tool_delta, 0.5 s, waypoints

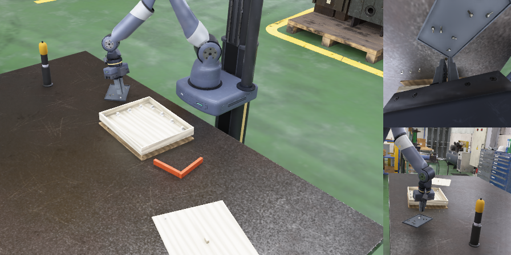R -265 1017 1879, 19 96 -20, 61 5 79, 6. Base. Camera 1062, 3 54 84, 100 -5 0

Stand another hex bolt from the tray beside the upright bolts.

R470459515493545447497 B500500500
